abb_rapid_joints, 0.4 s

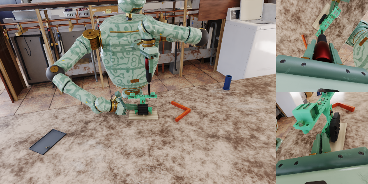R joints 74 46 -104 98 -31 42 -123, 400 -48 811, -18 93 -33, 98 19 -1, 4. L joints 104 18 -73 108 -132 133 -37, 416 34 1040, 2 0 -100, -98 -19 -2, 36. Torso joints 265. Base. Camera 1248 -181 1392, -86 16 -49, 21 98 -5
T_ROB_R: MoveAbsJ [74.3,45.6,-104.5,98.3,-31.2,42.4,-123.1], vmax, fine, tool0;
T_ROB_R: g_MoveTo 3.8;
T_ROB_L: MoveAbsJ [103.6,18.2,-73.4,108.2,-131.6,133.4,-37.4], vmax, fine, tool0;
T_ROB_L: g_MoveTo 35.8;
Set_torso [264.6];
Set_base [0.0,0.0,0.0];

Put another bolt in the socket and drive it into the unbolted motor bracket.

T_ROB_R: MoveAbsJ [74.4,45.6,-104.8,98.1,-31.4,42.1,-122.8], vmax, fine, tool0;
T_ROB_R: g_MoveTo 6.9;
T_ROB_L: MoveAbsJ [103.0,18.3,-73.5,108.3,-131.6,133.1,-37.2], vmax, fine, tool0;
T_ROB_L: g_MoveTo 0.0;
Set_base [0.1,0.0,0.0];
